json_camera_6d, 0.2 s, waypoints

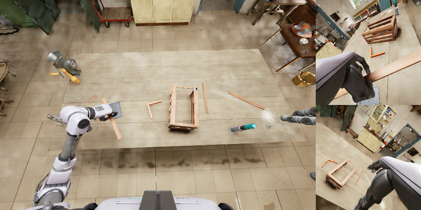R 313 85 224, 0 36 93, 0 -93 36, 96, tips 15 -12 123, 26 105 124, 5 106 125, -16 106 122, -40 102 103. L -298 76 676, -1 42 91, -77 58 -28, 10, tips 15 -28 109, 22 -60 110, 5 -45 63, -12 -43 56, -28 -40 51. Base. Head 0 69. Camera 869, 0 -36 -93
{"right": {"position": [0.313, 0.085, 0.224], "rotation": [-1.000, -0.001, 0.003, 0.002, -0.935, 0.356], "gripper": 0.096, "thumb": [0.015, -0.012, 0.123], "index": [0.026, 0.105, 0.124], "middle": [0.005, 0.106, 0.125], "ring": [-0.016, 0.106, 0.122], "little": [-0.040, 0.102, 0.103]}, "left": {"position": [-0.298, 0.076, 0.676], "rotation": [0.644, 0.698, -0.314, -0.765, 0.581, -0.278], "gripper": 0.010, "thumb": [0.015, -0.028, 0.109], "index": [0.022, -0.060, 0.110], "middle": [0.005, -0.045, 0.063], "ring": [-0.012, -0.043, 0.056], "little": [-0.028, -0.040, 0.051]}, "base": [0.000, 0.000, 0.000], "head": [0.000, 1.202]}

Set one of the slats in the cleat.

{"right": {"position": [0.313, 0.084, 0.224], "rotation": [-1.000, -0.001, 0.003, 0.002, -0.935, 0.356], "gripper": 0.096, "thumb": [0.015, -0.012, 0.123], "index": [0.026, 0.105, 0.124], "middle": [0.005, 0.106, 0.125], "ring": [-0.016, 0.106, 0.122], "little": [-0.040, 0.102, 0.103]}, "left": {"position": [-0.297, 0.076, 0.676], "rotation": [0.644, 0.698, -0.314, -0.765, 0.581, -0.278], "gripper": 0.000, "thumb": [0.018, -0.042, 0.103], "index": [0.021, -0.047, 0.103], "middle": [0.005, -0.045, 0.063], "ring": [-0.012, -0.043, 0.056], "little": [-0.028, -0.041, 0.051]}, "base": [0.013, -0.046, -0.029], "head": [-0.001, 1.201]}
